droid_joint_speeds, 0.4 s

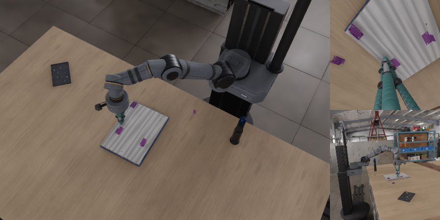R joints 5 37 55 49 -27 91 107, 581 -343 40, 1 0 -100, -7 100 0, 3. Torso joints 604. Base. Camera 1207 264 1475, -46 -27 -84, -52 85 2

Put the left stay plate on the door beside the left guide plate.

[0.01, -0.01, 0.01, -0.01, 0.00, 0.00, 0.01, 1.00, 0.000, 0.000, 0.000, 0.000]
